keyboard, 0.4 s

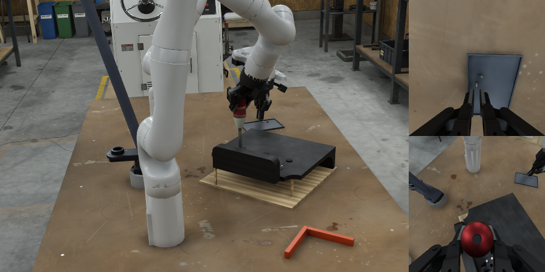R 82 551 1560, -31 82 48, 85 0 53, 37. L 184 769 2055, -12 99 -4, 31 0 -95, 10. Camera 814, -2 38 92, 100 4 0

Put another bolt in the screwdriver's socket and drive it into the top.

R> f2 w1 x10
